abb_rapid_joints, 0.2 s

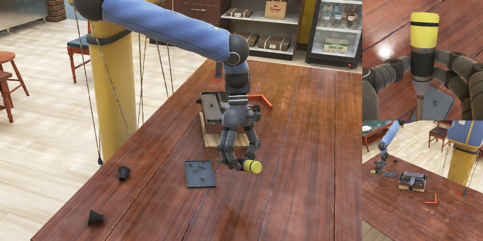R joints 44 65 -60 82 -64 -41 -137, 741 -745 123, 20 -39 -90, -64 -75 18, 31, tips 0 -28 176, 15 26 178, -15 26 178. Torso joints 913. Base. Camera 869 -1639 757, -30 82 -48, 94 35 1
MoveAbsJ [43.6,65.1,-60.1,82.2,-63.6,-41.0,-137.1], vmax, fine, tool0;
g_MoveTo 30.9;
Set_thumb [0.0,-27.7,176.3];
Set_index [15.2,25.5,177.5];
Set_middle [-15.2,25.8,177.7];
Set_torso [913.2];
Set_base [0.0,0.0,0.0];

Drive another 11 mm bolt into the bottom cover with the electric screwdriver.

MoveAbsJ [44.4,63.9,-62.0,79.9,-62.9,-42.6,-143.5], vmax, fine, tool0;
g_MoveTo 16.4;
Set_thumb [0.0,-7.6,168.3];
Set_index [15.2,9.8,172.7];
Set_middle [-15.2,10.0,172.7];
